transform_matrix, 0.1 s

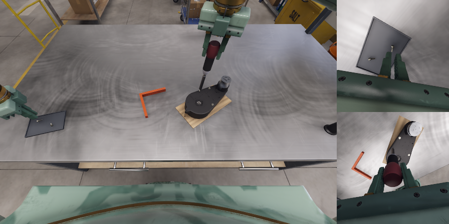R 531 -137 1020, 0 0 -100, -34 -94 0, 34. L 424 562 808, 1 -1 -100, 87 50 0, 9. Base. Head 0 60. Camera 163 0 1284, 50 0 -87, 0 -100 0
right matrix: 0.941 -0.339 0.001 0.531 -0.339 -0.941 -0.001 -0.137 0.001 0.000 -1.000 1.020; gripper: 0.034
left matrix: -0.500 0.866 0.009 0.424 0.866 0.500 -0.009 0.562 -0.012 0.003 -1.000 0.808; gripper: 0.009
base: 0.000 0.000 0.000
head: 0.000 1.046

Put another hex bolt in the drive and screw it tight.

right matrix: 0.941 -0.339 0.001 0.530 -0.339 -0.941 0.000 -0.137 0.001 0.000 -1.000 1.020; gripper: 0.025
left matrix: -0.500 0.866 0.009 0.423 0.866 0.500 -0.009 0.561 -0.012 0.003 -1.000 0.806
head: -0.003 1.044
